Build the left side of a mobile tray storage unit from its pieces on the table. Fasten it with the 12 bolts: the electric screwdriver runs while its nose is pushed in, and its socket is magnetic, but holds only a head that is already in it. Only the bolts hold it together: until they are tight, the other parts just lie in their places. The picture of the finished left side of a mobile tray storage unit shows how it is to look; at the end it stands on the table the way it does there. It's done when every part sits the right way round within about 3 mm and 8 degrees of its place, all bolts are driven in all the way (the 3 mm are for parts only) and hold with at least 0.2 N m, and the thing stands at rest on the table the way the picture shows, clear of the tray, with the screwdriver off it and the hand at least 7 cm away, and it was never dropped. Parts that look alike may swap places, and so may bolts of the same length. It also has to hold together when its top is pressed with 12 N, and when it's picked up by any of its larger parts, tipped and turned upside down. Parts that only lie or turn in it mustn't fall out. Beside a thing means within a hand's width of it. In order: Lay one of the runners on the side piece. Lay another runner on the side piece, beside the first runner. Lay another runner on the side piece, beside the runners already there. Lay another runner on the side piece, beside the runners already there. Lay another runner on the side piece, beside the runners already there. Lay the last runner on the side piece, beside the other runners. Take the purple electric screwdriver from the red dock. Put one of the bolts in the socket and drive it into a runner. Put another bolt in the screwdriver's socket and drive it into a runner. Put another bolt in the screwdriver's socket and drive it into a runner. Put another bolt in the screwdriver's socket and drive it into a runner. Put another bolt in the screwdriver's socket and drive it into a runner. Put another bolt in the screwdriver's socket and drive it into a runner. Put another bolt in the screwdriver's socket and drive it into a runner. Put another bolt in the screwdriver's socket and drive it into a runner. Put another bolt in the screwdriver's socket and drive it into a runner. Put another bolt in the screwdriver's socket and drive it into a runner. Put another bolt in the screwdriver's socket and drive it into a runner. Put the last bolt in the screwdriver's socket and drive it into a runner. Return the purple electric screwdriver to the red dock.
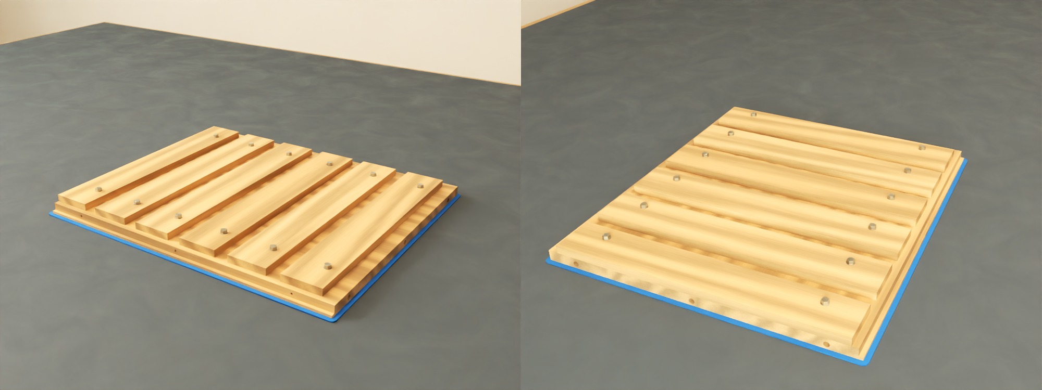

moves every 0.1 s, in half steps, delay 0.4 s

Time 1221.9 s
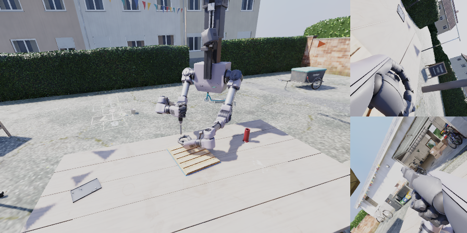C524 R517601504599497515515494401000t565595580i521535564m505532559r489529555l473539568e504631589 L500658502444493583578462550000t516459608i521448609m505456567r488459560l473461554e590638543

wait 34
L500498500
L500498500502500499500
L502498499503500497500
L502496499503500497500
L502496499503502497500
L500496500
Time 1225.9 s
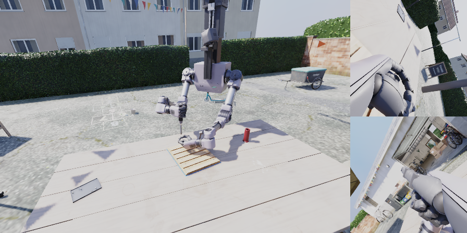C524 R517601504599497515515494401000t565595580i521535564m505532559r489529555l473539568e504631589 L500658502444493583578462550000t516459608i521448609m505456567r488459560l473461554e590639543

L500496498502500499500
L500496498502500499500
L502498499503500497500
hold
L500498500502500499500
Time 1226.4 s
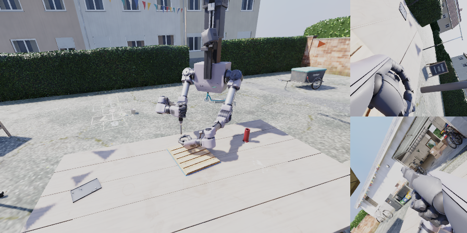C524 R517601504599497515515494401000t565595580i521535564m505532559r489529555l473539568e504631589 L500657502444493583577459548000t516459608i521448609m505456567r488459560l473461554e590638543

hold
hold
hold
hold
hold
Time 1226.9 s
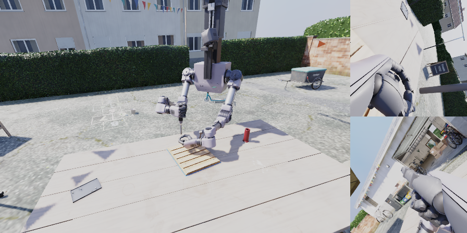C524 R517601504599497515515494401000t565595580i521535564m505532559r489529555l473539568e504631589 L500657502444492583577456547000t516459608i521448609m505456567r488459560l473461554e590639543

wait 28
Lt500497499i500503499
L500496500498500500500
L500492500499500498500
L500490500i500503498
L500490500t501497499
L500492500
L500494500
L500494500
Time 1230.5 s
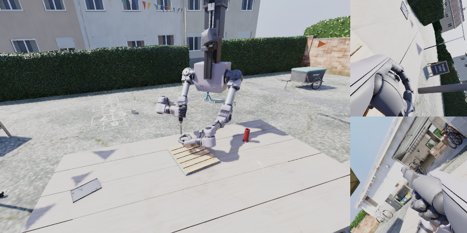C524 R517601504599497515515494401000t565595580i521535564m505532559r489529555l473539568e504631589 L500655502444493583576456548000t515458608i521448609m505456567r488459560l473461554e590639543

hold
L498496500
L498496500i500504498
hold
hold
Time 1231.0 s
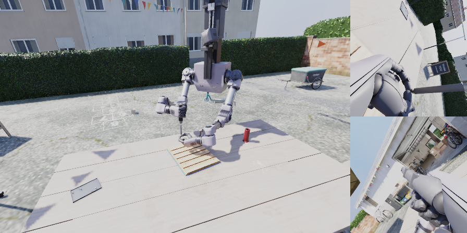C524 R517601504599497515515494401000t565595580i521535564m505532559r489529555l473539568e504631589 L500654502444493583576456548000t515458608i521448609m505456567r488459560l473461554e590639544

hold
hold
Lt501497498
hold
hold
hold
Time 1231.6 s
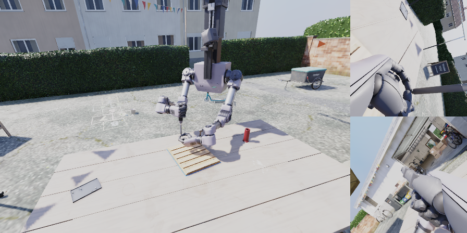C524 R517601504599497515515494401000t565595580i521535564m505532559r489529555l473539568e504631589 L500654502444493583576456548000t515458608i521448610m505456567r488459560l473461554e590639544

hold
L500500500
L500506500
L500512500
L500514500
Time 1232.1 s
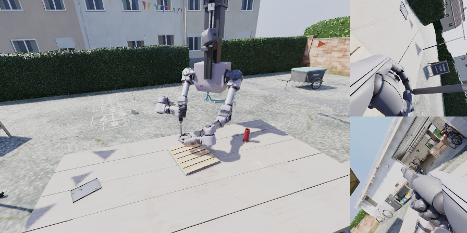C524 R517601504599497515515494401000t565595580i521535564m505532559r489529555l473539568e504631589 L500654502444493583576456548000t515458608i521448610m505456567r488459560l473461554e590639544

L500512500
L500510500
hold
L500504500
hold
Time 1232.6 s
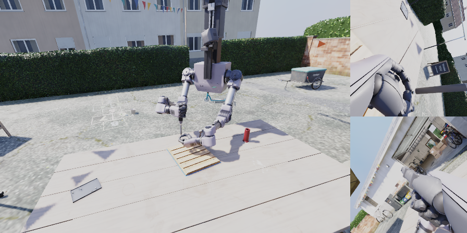C524 R517601504599497515515494401000t565595580i521535564m505532559r489529555l473539568e504631589 L500656502444493583576456548000t515458608i521448609m505456567r488459560l473461554e590639543

hold
hold
hold
hold
hold
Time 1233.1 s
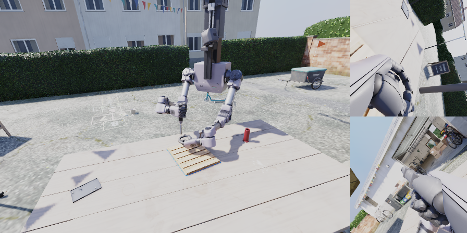C524 R517601504599497515515494401000t565595580i521535564m505532559r489529555l473539568e504631589 L500657502444493583576456548000t515458608i521448609m505456567r488459560l473461554e590639543

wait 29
L500498498
L500496498507500498500
L500494498514500495500
L500494498518500492500
L499492498518500492500
L498492500
L500492500504500499500
L500492500
L500492500t502497499
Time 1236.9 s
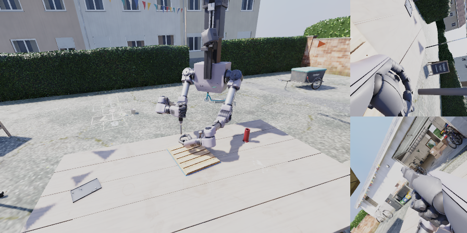C524 R517601504599497515515494401000t565595580i521535564m505532559r489529555l473539568e504631589 L500656502444487582574448543000t515458608i521448609m505456567r488459560l473461554e590638542

L500494500
L500496500
hold
L500496498t502497498
hold
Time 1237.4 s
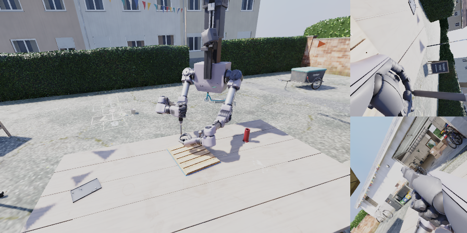C524 R517601504599497515515494401000t565595580i521535564m505532559r489529555l473539568e504631589 L500653502444485581573446541000t515458608i521448610m505456567r488459560l473461554e590638543

hold
hold
hold
hold
hold
